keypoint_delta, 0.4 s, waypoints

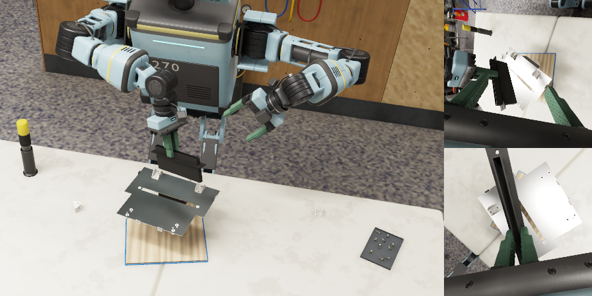R -70 1017 1307, 18 96 -21, -67 -4 -74, 11. L 116 941 1349, -70 71 12, 70 71 -11, 92. Base. Camera 1291, 4 60 80, 100 -7 0

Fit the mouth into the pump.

R508559491437506488463499497 L500500500
